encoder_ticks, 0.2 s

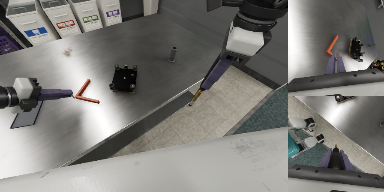R joints 99 63 -73 125 -72 108 13, 340 -260 219, 0 0 -100, 79 -62 0, 34. L joints 40 85 -54 117 -85 36 48, 478 283 83, 50 -49 -71, 23 -71 66, 8. Torso joints 285. Camera 140 -12 482, 55 -9 -83, -17 -99 0
3172,2769,1221,3471,1232,3275,2201,34,2501,3015,1439,3382,1084,2463,2599,8,285

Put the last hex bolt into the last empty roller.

3173,2768,1222,3470,1233,3276,2202,24,2473,2991,1430,3401,1052,2356,2451,1,285
